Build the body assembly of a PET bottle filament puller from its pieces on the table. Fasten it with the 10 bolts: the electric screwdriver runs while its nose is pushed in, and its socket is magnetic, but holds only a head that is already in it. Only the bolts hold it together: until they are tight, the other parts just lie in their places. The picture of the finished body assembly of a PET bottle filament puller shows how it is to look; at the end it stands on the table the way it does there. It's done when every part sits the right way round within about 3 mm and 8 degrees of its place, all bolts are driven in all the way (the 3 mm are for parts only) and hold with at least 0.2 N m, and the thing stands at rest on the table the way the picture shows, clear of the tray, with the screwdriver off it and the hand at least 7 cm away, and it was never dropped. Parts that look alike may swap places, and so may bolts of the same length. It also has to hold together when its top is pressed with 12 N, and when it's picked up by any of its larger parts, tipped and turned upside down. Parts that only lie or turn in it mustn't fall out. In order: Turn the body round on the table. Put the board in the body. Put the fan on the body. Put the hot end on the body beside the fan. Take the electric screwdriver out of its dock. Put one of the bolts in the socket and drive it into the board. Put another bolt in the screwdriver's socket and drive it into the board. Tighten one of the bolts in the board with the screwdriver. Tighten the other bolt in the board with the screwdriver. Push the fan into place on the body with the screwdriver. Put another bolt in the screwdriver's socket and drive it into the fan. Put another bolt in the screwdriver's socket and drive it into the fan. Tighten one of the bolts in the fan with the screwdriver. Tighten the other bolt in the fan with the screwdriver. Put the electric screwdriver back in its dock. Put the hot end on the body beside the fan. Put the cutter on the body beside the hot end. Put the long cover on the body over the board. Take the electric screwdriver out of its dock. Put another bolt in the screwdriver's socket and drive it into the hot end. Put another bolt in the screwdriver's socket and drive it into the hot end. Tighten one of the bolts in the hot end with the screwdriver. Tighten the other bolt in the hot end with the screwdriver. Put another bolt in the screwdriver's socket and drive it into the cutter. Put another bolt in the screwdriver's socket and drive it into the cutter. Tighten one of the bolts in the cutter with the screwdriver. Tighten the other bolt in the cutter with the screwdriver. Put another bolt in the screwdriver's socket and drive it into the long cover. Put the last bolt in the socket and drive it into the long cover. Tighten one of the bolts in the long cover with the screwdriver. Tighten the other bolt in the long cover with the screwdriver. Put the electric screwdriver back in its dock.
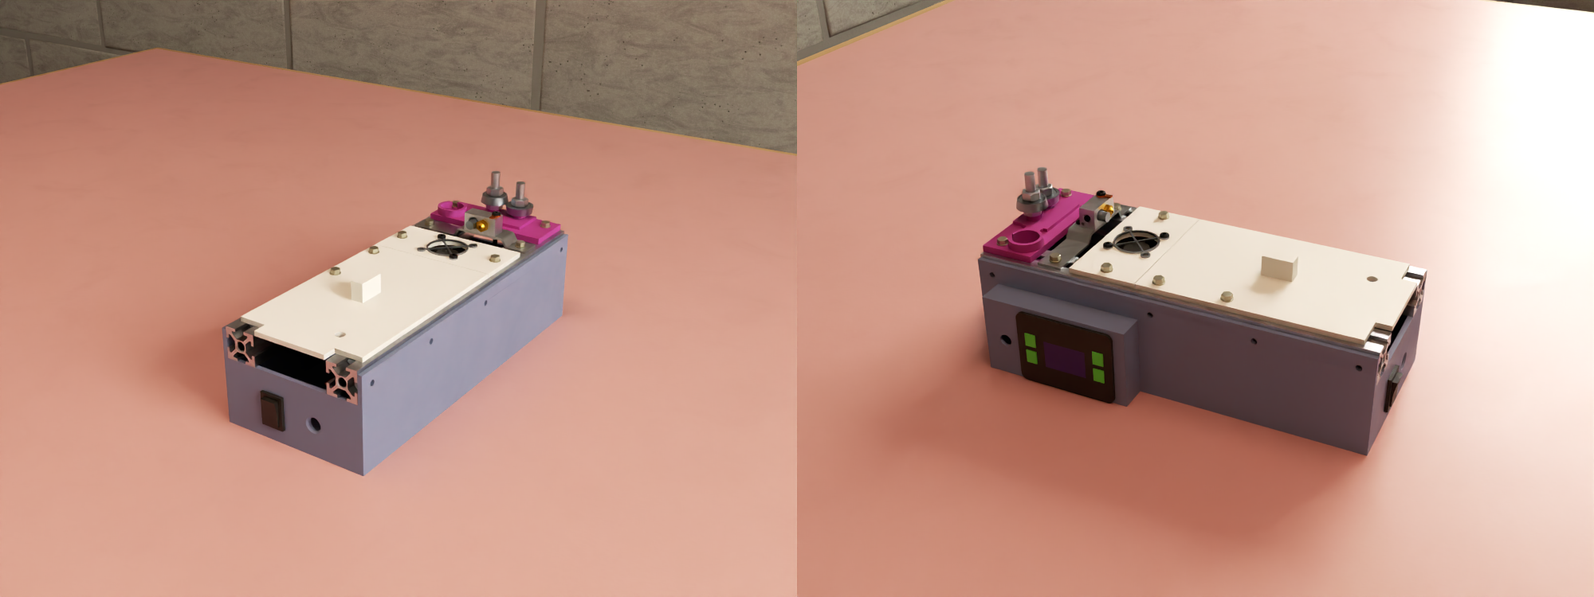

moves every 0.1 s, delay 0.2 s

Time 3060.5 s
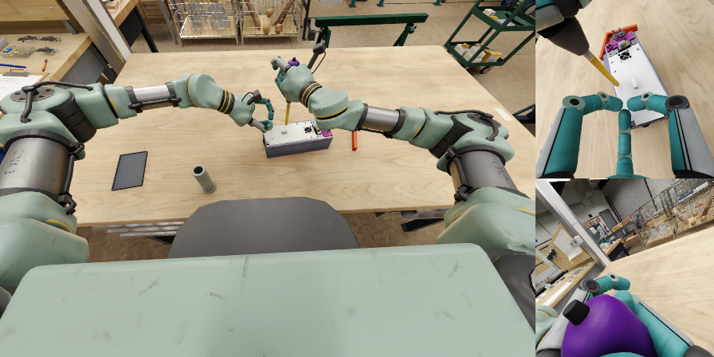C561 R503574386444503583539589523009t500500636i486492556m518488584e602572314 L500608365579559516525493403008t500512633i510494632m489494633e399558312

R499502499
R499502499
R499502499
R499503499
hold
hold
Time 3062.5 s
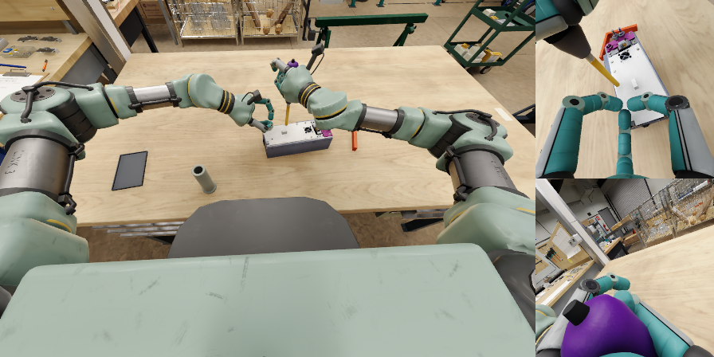C561 R502575387444504583540589522009t500499636i486492556m518488584e601572315 L501608365579559516525493403008t500512633i510494632m489494633e399558313

R500503499
hold
hold
hold
hold
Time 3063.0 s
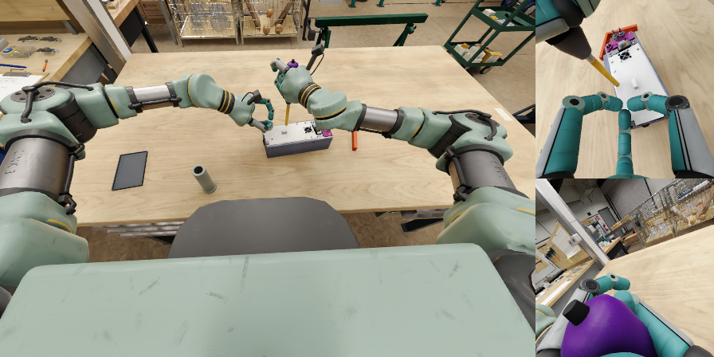C561 R502576387444504583540589522009t500500636i486492556m518488584e601572315 L500608365579559516525493403008t500512633i510494632m489494633e399558313

hold
hold
hold
R499503498
hold
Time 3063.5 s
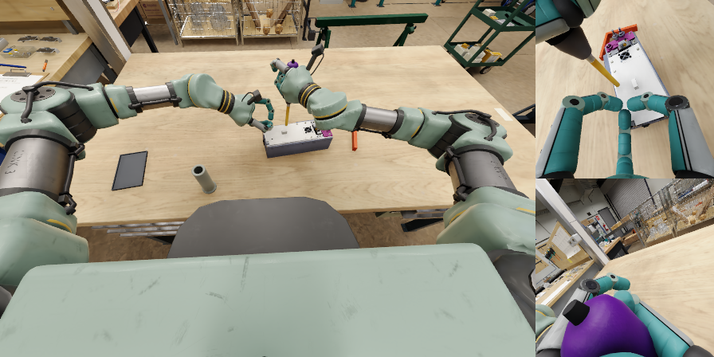C561 R502576387444504583540589522009t500500636i486492556m518488584e601572315 L500608365579559516525493403008t500512633i510494632m489494633e399558313

hold
hold
hold
hold
hold
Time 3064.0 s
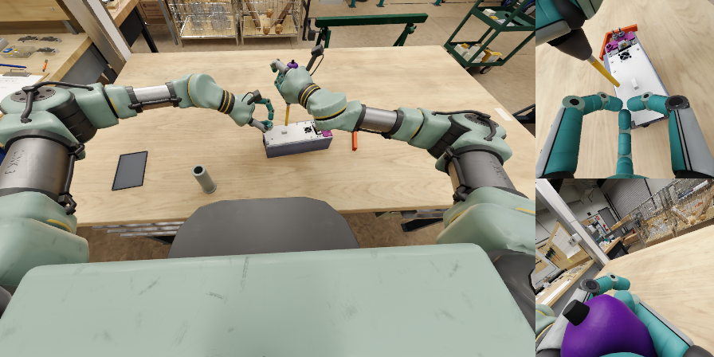C561 R502576387444504583540589522009t500500636i486492556m518488584e601572315 L500608365579559516525493403008t500512633i510494632m489494633e399558313

hold
hold
hold
hold
hold
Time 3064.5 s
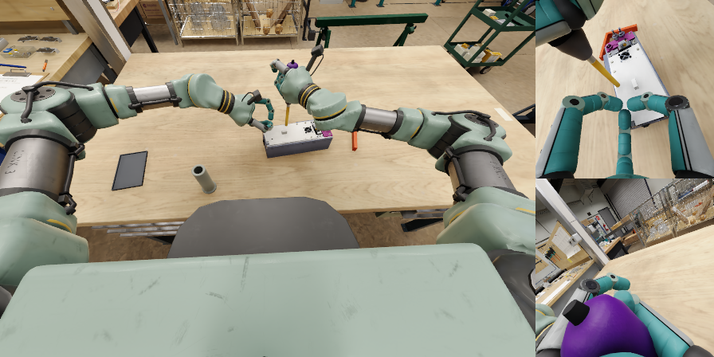C561 R502576387444504583540589522009t500500636i486492556m518488584e601572315 L501608365579559516525493403008t500512633i510494632m489494633e399558313

hold
hold
hold
hold
hold
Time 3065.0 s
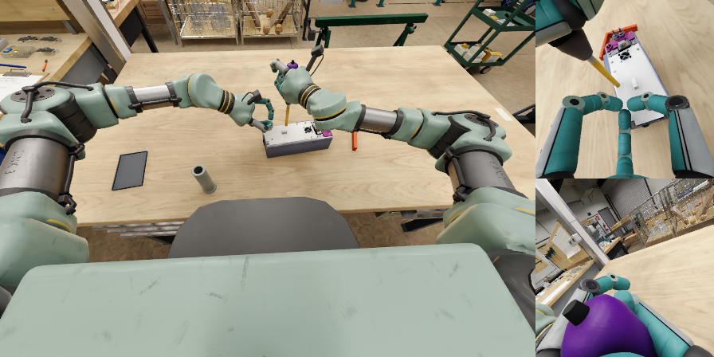C561 R502576387444504583540589522009t500500636i486492556m518488584e601572315 L500608365579559516525493403008t500512633i510494632m489494633e399558313

hold
hold
hold
hold
hold
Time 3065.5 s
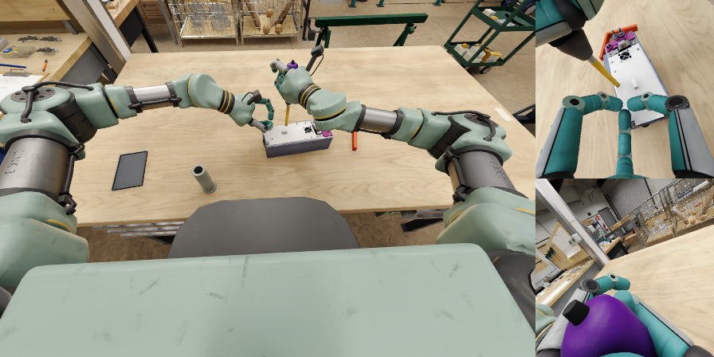C561 R502576387444504583540589522009t500500636i486492556m518488584e601572315 L500608365579559516525493403008t500512633i510494632m489494633e399558313

hold
hold
hold
hold
hold
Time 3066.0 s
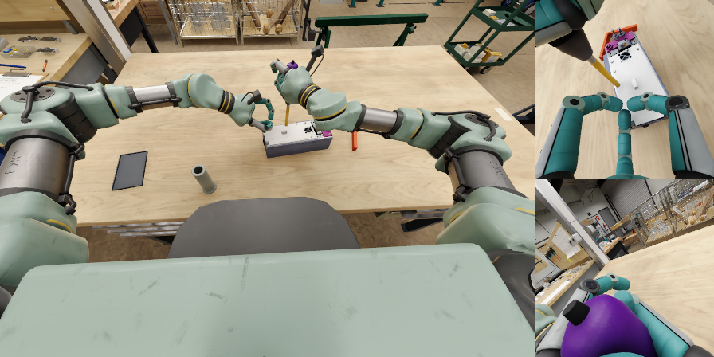C561 R502576387444504583540589522009t500500636i486492556m518488584e601572315 L500608365579559516525493403008t500512633i510494632m489494633e399558313

hold
hold
hold
hold
hold
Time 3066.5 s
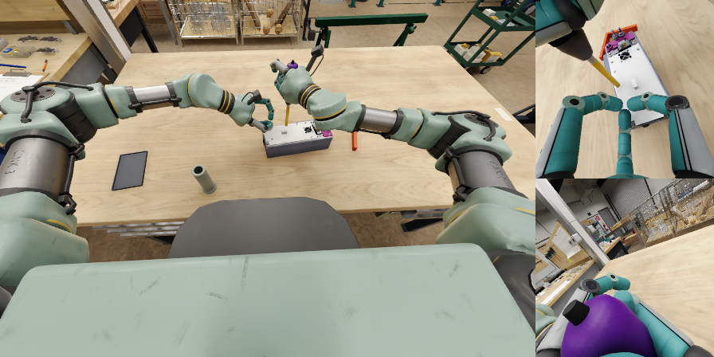C561 R502576387444504583540589522009t500500636i486492556m518488584e601572315 L500608365579559516525493403008t500512633i510494632m489494633e399558313

hold
hold
R500502499
hold
hold
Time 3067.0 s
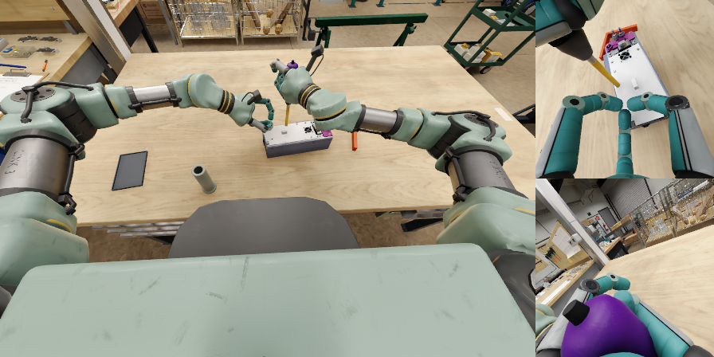C561 R502576387444504583540589522009t500500636i486492556m518488584e601572315 L500608365579559516525493403008t500512633i510494632m489494633e399558313

hold
hold
hold
hold
hold
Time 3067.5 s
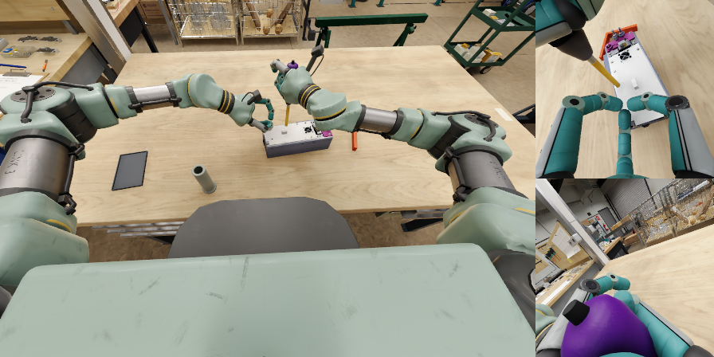C561 R502576387444504583540589522009t500500636i486492556m518488584e601572315 L500608365579559516525493403008t500512633i510494632m489494633e399558313

hold
hold
hold
hold
hold
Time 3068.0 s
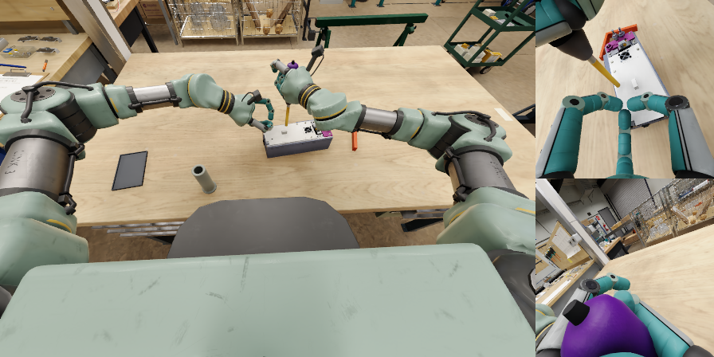C561 R502576387444504583540589522009t500500636i486492556m518488584e601572315 L500608365579559516525493403008t500512633i510494632m489494633e399558313

hold
hold
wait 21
R499501498501499501500
R498499498501497501500
R498499497501496501500
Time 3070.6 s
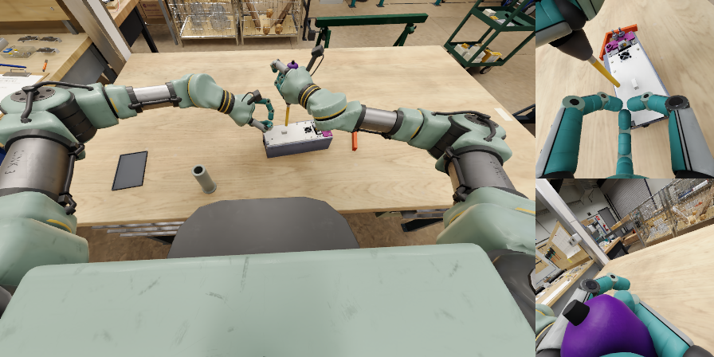C561 R502576387444504583540589522009t500500636i486492556m518488584e601572315 L500608365579559516525493403008t500512633i510494632m489494633e399558313

R499497497501496501500
R500492497
R501487497
R500486497
R500490497
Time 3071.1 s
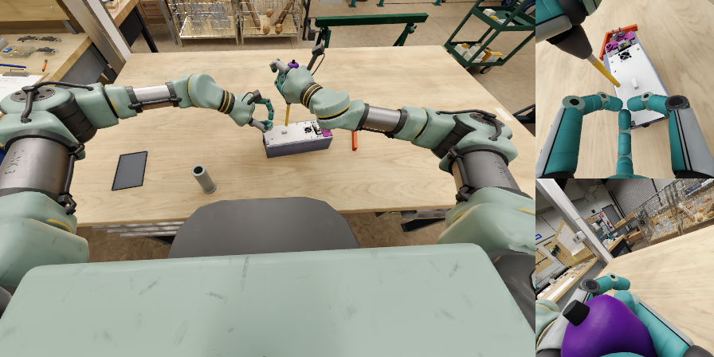C561 R502574386440503580538589525009t500500636i486492556m518488584e603571314 L501608365579559516525493403008t500512633i510494632m489494633e399558312

hold
hold
hold
hold
hold
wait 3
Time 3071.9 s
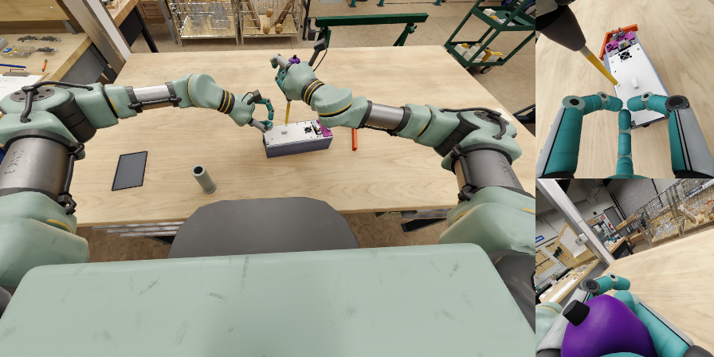C561 R502572385440502580538589525009t500500637i486492556m518488584e603570314 L500608365579559516525493403008t500512633i510494632m489494633e399558312

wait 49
Rt500503500
hold
hold
hold
hold
Rt500502498
hold
hold
hold
Rt500501499
R500491499
R501482499
R513478501
R528482504499501499500
R543489507499502499500 L508498500
R551494508500503499500 L518498502
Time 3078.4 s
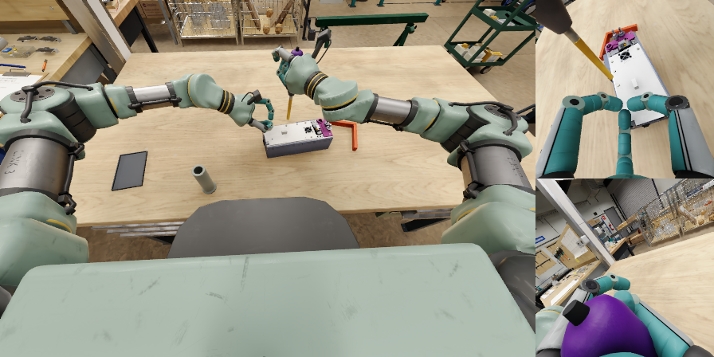C561 R506567386441503580538589525009t500500636i486492556m518488584e607565313 L500608365579559516525493403008t500512633i510494632m489494633e399558312

R550498508500503499500 L532498505e529498515
R545500508 L541500508
R531506506499501500500 L546500508
R518512503499501500500t500501500 L544501508
R506517501 L535500506
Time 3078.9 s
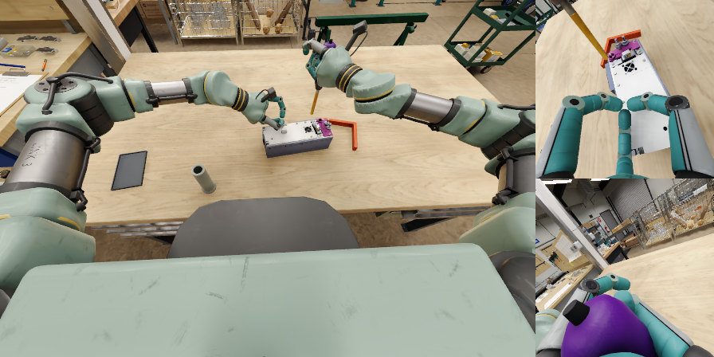C561 R526566390443503582539589524009t500500636i486492556m518488584e617562304 L512607368579559516525493403008t500512633i510494632m489494633e407557317

R500516499 L525500504
R498511499 L514499501
hold
L501498498
hold
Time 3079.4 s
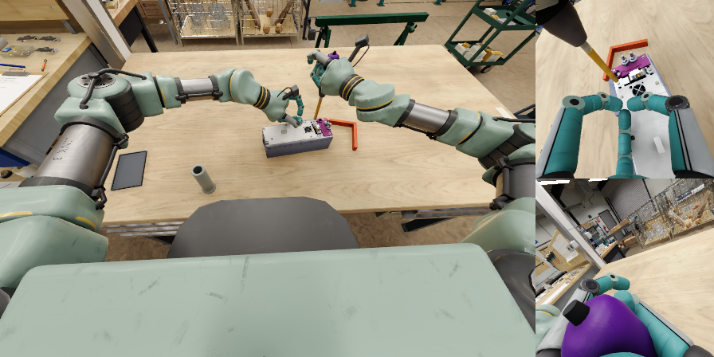C561 R530572389446503584539589522009t500499637i486492556m518488584e618566297 L527608368580559514523493403008t500512633i510494632m489494633e422557322

hold
hold
hold
hold
hold
hold
hold
hold
hold
hold
Rt500502499
hold
hold
hold
hold
hold
hold
hold
hold
hold
hold
hold
hold
hold
Rt500502498
hold
hold
hold
hold
Rt500501500
hold
hold
hold
hold
hold
hold
hold
Rt500502500
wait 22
Rt500502498
hold
hold
hold
hold
Rt500501500
hold
hold
hold
hold
hold
hold
hold
hold
hold
hold
hold
hold
hold
hold
hold
Rt500501500
hold
hold
hold
hold
hold
hold
hold
hold
hold
hold
hold
hold
hold
hold
hold
Rt500502499
hold
hold
hold
R499499499
R499500499
R499501499
R498501500
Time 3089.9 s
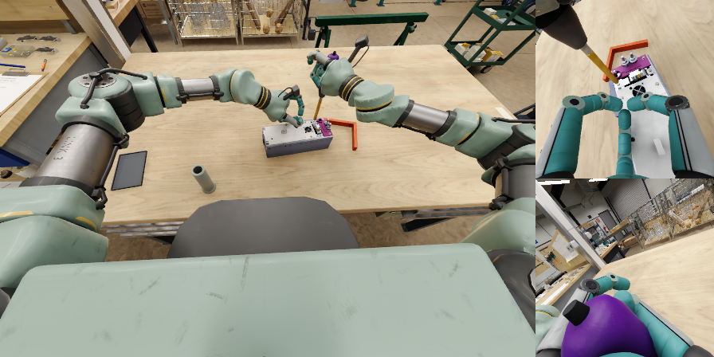C561 R530573389446503584539589522009t500499637i486492556m518488584e618566297 L527608368580559514523493403008t500512633i510494632m489494633e422557322

R498501500
R498500499
R499500498
R499500498
R499500499
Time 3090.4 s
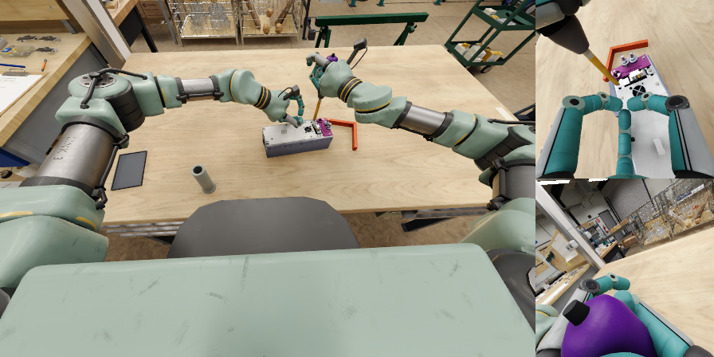C561 R530574390446503584539589522009t500499637i486492556m518488584e618568297 L527608368580559514523493403008t500512633i510494632m489494633e422557322

R498500500
R498500500
R498501499
R498501499
R498502500
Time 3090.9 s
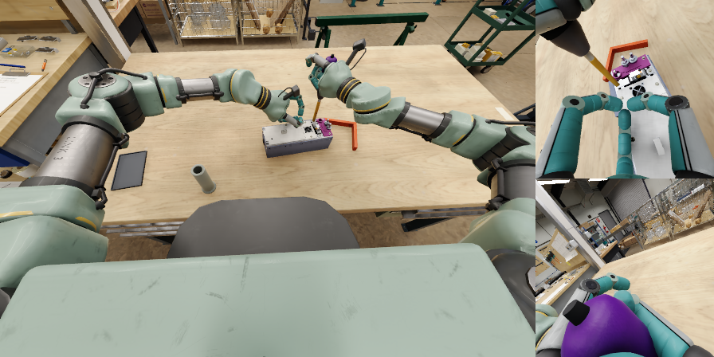C561 R530574390446503584540589522009t500499637i486492556m518488584e618568298 L527608368580559514523493403008t500512633i510494632m489494633e422557322

Rt500502498
R499502500
R499502499
R499503499
hold
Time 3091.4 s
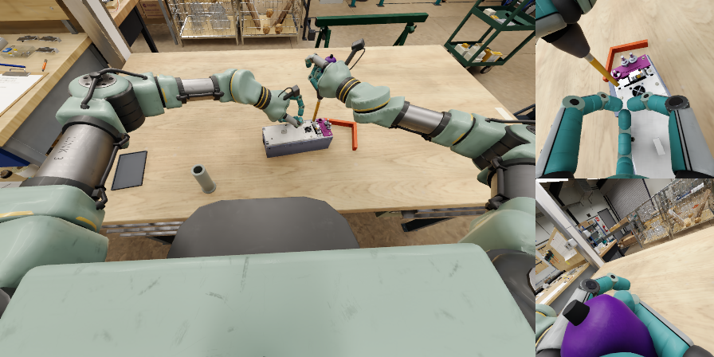C561 R528575392444504583540589523009t500500635i486492556m518488584e617568302 L526608371579559516525493403008t500512633i510494632m489494633e422557322

R499503499t500502500
hold
hold
hold
hold
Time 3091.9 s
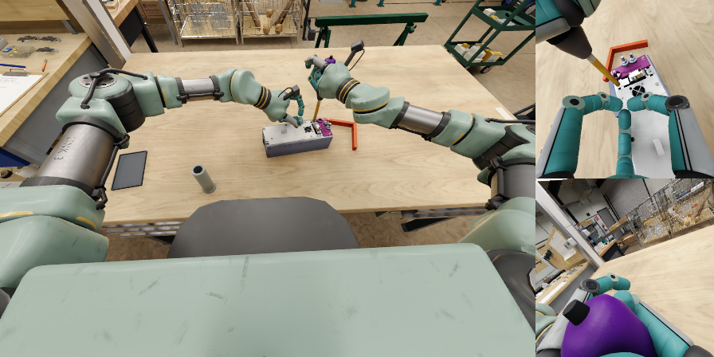C561 R528576393444505583540589522009t500500636i486492556m518488584e617568303 L526608371579559516525493403008t500512633i510494632m489494633e422557322

hold
R499501499t500501499
hold
hold
Ri525521464
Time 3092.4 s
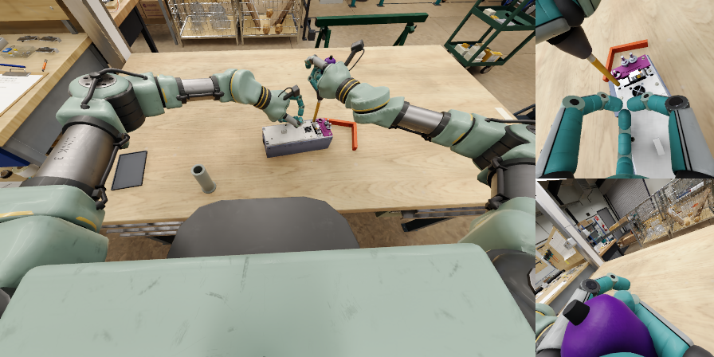C561 R528576392444505583540589522009t500500636i486492556m518488584e617568303 L526608371579559516525493403008t500512633i510494632m489494633e422557322

hold
hold
R499502499
hold
hold
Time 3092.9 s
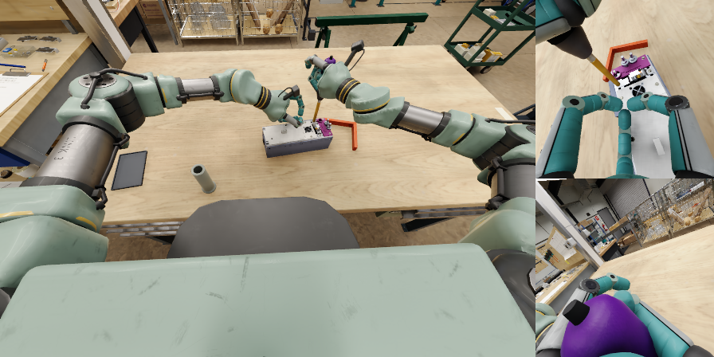C561 R528576392444505583540589522009t500499636i486492556m518488584e618568302 L526608371579559516525493403008t500512633i510494632m489494633e422557322

hold
Rt500502500
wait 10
Rt500503499
hold
hold
hold
hold
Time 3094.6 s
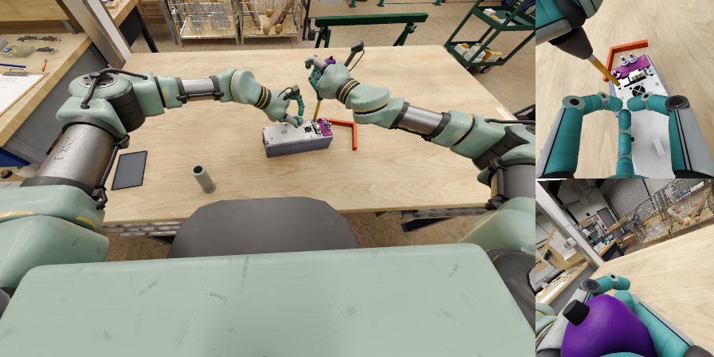C561 R528576392444505583540589522009t500500637i486492556m518488584e618568302 L526608371579559516525493403008t500512633i510494632m489494633e422557322

R499500499
R498499498501498501500
R497498498501497501500
R497498497501496501500
R498495497501496501500
R499489497t500502498
R500486497
R500486497501500500500
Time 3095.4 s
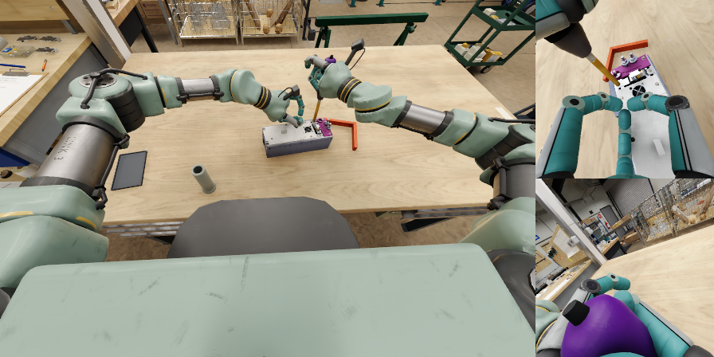C561 R529575390442505582539589523009t500500637i486492556m518488584e618567298 L527608369580559514523493403008t500512633i510494632m489494633e422557322

hold
Rt500501500i525520463
hold
hold
hold
hold
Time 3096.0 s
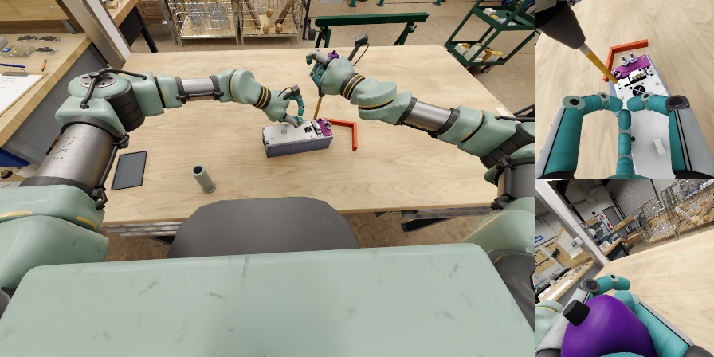C561 R529572389442503581538589524009t500500636i486492556m518488584e619565297 L527608368580559514523493403008t500512633i510494632m489494633e422557322

hold
hold
hold
hold
hold
Rt500501499
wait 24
Rt500502500
hold
hold
hold
hold
hold
hold
hold
hold
hold
hold
hold
hold
hold
Rt500502498
hold
hold
hold
hold
hold
hold
Rt500502500
hold
hold
hold
hold
Rt500501499
hold
hold
hold
hold
hold
hold
hold
hold
hold
hold
hold
hold
hold
hold
hold
Rt500502500
hold
hold
hold
hold
hold
hold
hold
Rt500502498
hold
hold
hold
hold
hold
hold
hold
R499495499 L497496498
R499488499 L493491497
R499479499t500501500 L486483495
R498471498 L480475493
R498466498 L473468492
R499464497 L469463491
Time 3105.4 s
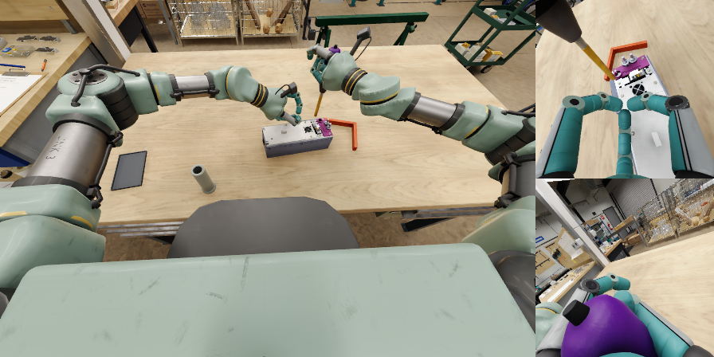C561 R529568389442503581538589525009t500500636i486492556m518488584e619563298 L524604368580559514523493403008t500512633i510494632m489494633e419555322

R500467498 L465460492
R500474498 L464459492e470477487
R499482499 L465461493
L470465493
L476472494
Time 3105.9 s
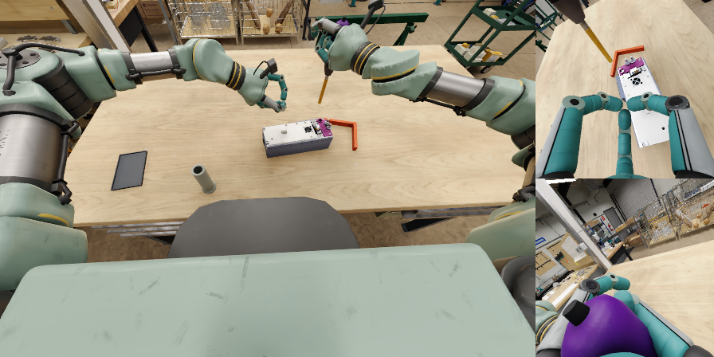C561 R528555391440503580538589525009t500499636i486492556m518488584e620552303 L508588367579559517525493403008t500512633i510494632m489494633e406545316

L483479495
R499498499 L489485496
L494492497
hold
hold
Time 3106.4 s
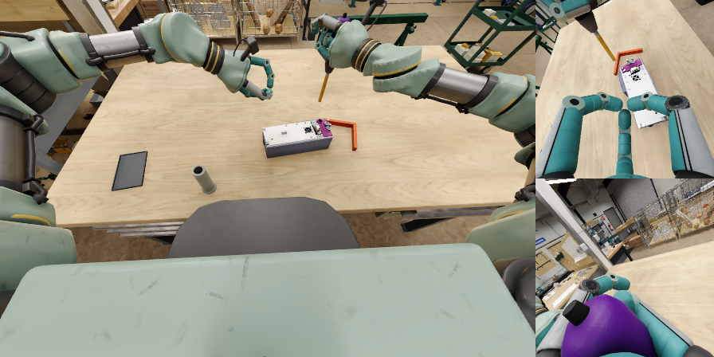C561 R527554391440503580538589525009t500499636i486492556m518488584e620551303 L499578365579559516525493403008t500512633i510494632m489494633e397539311

hold
hold
hold
Rt500502499
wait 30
B498504500
B494514500
B490526500
B485538500
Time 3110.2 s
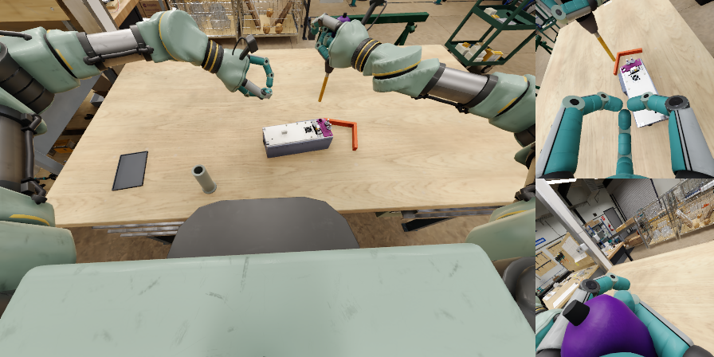C561 R527554391440503580538589525009t500500636i486492556m518488584e619551302 L499578364579559516525493403008t500512633i510494632m489494633e396539311

B481548500
L496498497 B478555499
B477558499
B477558499
B478556500
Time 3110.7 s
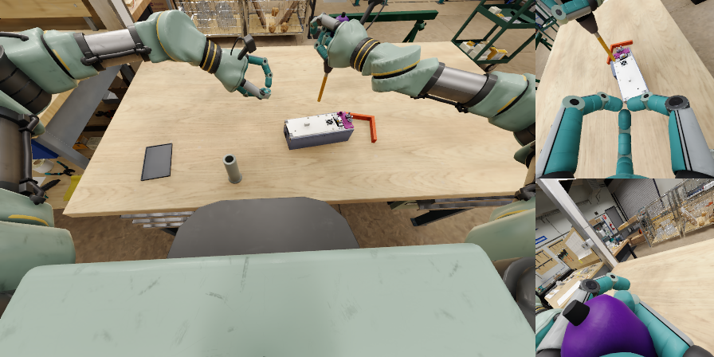C561 R525554389441503581538589525009t500500636i486492556m518488584e620550301 L497578363580558515524493403008t500512633i510494632m489494633e397539312

B480550500
B483542500
B487532500
B492521500
hold
